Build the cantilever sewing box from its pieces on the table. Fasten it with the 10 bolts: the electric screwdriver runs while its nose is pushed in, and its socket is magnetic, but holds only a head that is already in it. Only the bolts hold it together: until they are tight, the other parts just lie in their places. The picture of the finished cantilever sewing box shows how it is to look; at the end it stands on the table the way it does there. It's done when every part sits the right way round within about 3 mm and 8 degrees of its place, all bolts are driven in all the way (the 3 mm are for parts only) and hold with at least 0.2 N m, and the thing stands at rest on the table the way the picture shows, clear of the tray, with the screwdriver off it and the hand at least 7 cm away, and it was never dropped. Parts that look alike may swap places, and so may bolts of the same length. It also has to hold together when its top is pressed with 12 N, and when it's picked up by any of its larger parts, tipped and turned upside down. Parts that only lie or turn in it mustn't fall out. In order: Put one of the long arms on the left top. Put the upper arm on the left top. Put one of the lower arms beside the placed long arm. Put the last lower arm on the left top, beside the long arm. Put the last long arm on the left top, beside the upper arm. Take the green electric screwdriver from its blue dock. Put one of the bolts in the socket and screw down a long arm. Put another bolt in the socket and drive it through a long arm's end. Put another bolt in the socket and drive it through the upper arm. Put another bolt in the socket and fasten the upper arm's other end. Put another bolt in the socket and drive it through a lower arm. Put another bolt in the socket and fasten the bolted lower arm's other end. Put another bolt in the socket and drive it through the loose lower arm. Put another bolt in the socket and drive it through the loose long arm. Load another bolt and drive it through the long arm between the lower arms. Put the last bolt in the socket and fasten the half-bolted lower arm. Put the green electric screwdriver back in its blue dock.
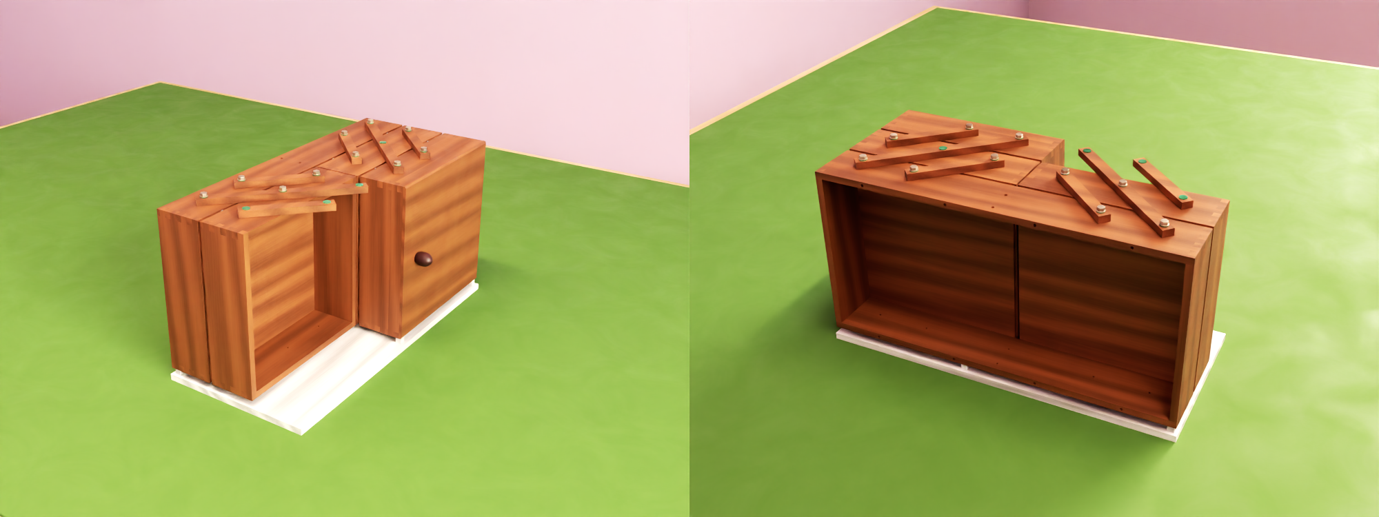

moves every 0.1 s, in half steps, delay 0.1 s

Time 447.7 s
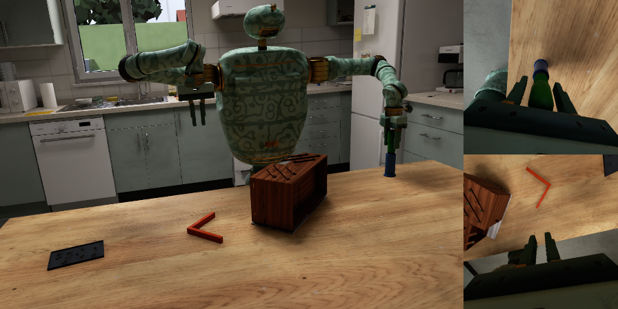C516 R469555530502600504401502485017e410508571 L656604597502600499518499402037e665526665

L500500500500500500490
L500500500500500500490
L500500500500500500490
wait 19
L499494502
L500480500
L500460500
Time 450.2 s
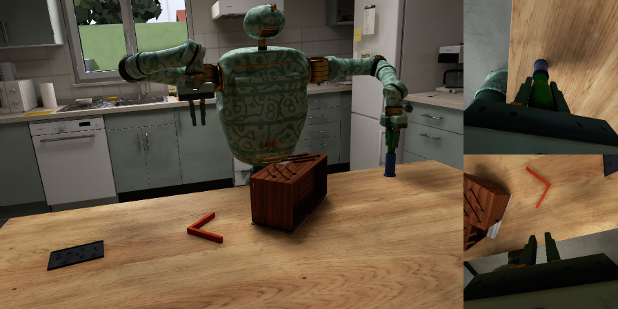C516 R469555530502600504401502485017e410508571 L656603597502600499518499402034e665526665

L500438500
L500426500
L497422501
L497420501
L497414501e499500504
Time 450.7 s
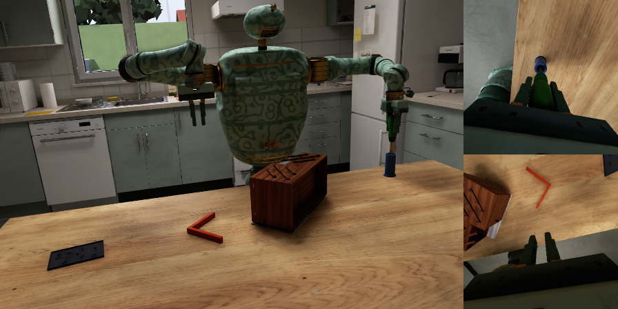C516 R469555530502600504401502485017e410508571 L656586597502600499518499402034e663524669

L488414498
L460426482
L432442464
L416458454
L407466451
